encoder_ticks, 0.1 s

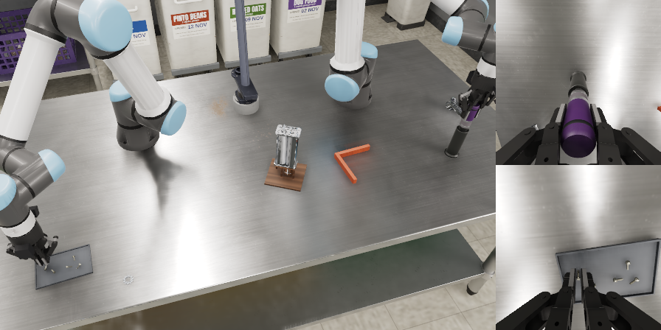R joints -47 22 113 134 90 138, 527 -718 43, 0 0 -100, 8 100 0, 7. L joints -45 -6 121 114 90 -44, 445 615 184, 0 0 -100, 1 -100 0, 32. Camera 1279 -348 1043, -67 19 -72, 27 96 -1
1517,2297,3329,3577,3071,3618,7,1535,1976,3421,3350,3067,1545,32

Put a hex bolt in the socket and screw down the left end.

1517,2304,3331,3586,3071,3610,8,1535,1976,3421,3351,3068,1545,0
